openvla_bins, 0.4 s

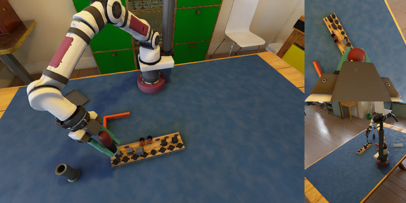R -127 150 459, 48 67 56, -33 73 -59, 30. Camera 614, -3 -64 -77

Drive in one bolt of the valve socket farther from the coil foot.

129 130 131 128 128 128 0
